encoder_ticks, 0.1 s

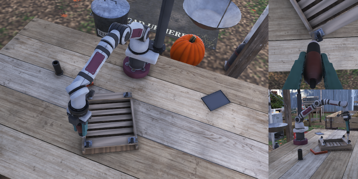R joints 6 49 51 -25 83 -21, 567 -59 208, 18 -3 -98, 15 99 0, 30. Camera 806 200 986, -54 -13 -83, -33 94 7
2111,2604,2625,1765,2996,1813,30

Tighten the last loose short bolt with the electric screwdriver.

2111,2605,2634,1768,2983,1818,0
